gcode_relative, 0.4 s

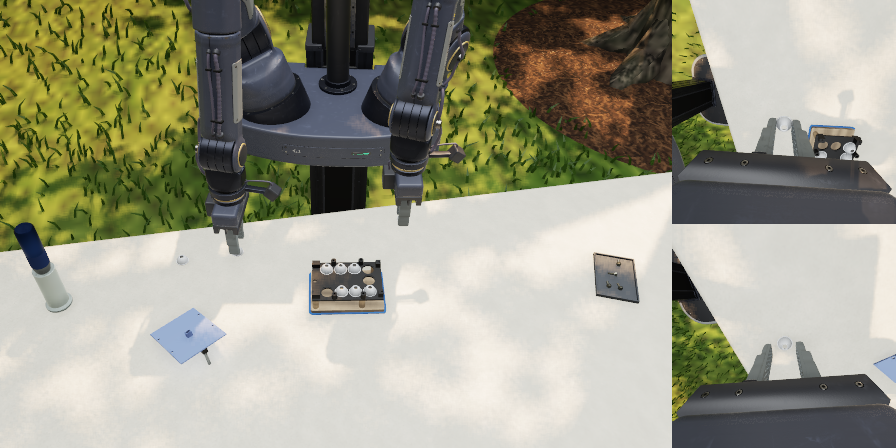R 372 -184 33, -1 0 -100, 100 -4 -1, 33. L 345 146 96, 0 0 -100, 100 5 0, 22. Base. Camera 1233 56 920, -72 -3 -69, -5 100 0

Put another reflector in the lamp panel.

T2 G91 G1 X65.5 Y-62.4 Z2.2 A0.3 B-0.2 C0.0 S18.0
